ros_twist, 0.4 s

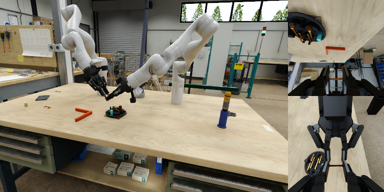R 533 -45 182, -1 56 -83, 100 0 -1, 35. L 532 -3 156, 0 -81 -59, 100 0 0, 34. Camera 1278 377 410, -93 -24 -29, -26 96 3

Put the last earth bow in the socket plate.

right_twist: {linear: {x: -0.001, y: 0.001, z: 0.000}, angular: {x: 0.00, y: 0.00, z: 0.00}}
right_gripper: {position: 0.026}
left_twist: {linear: {x: 0.000, y: 0.000, z: 0.000}, angular: {x: 0.00, y: 0.00, z: 0.00}}
left_gripper: {position: 0.047}
